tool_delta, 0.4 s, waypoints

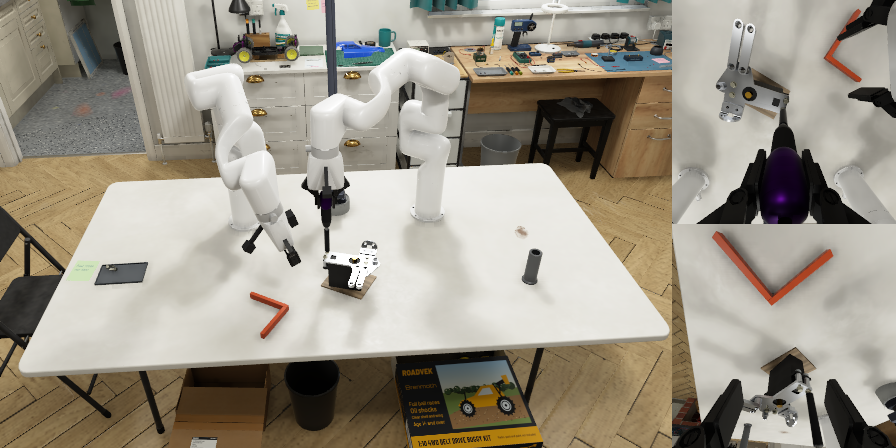R -147 983 1265, 27 96 12, -40 0 92, 80. L -43 878 1369, -1 100 1, -100 -1 -6, 35. Camera 1938, -1 58 82, 100 2 0

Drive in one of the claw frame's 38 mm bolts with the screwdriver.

R500500500 L502498502500501500465
